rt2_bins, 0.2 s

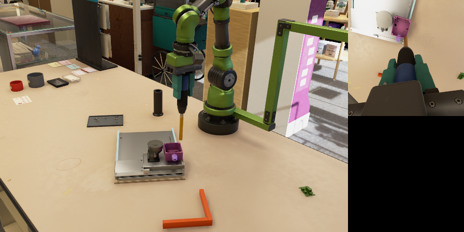R 334 130 275, 0 -2 -100, -99 15 0, 32. Camera 991 820 658, -60 -67 -44, -75 66 2

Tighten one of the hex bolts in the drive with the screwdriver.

0 137 143 119 127 129 150 255
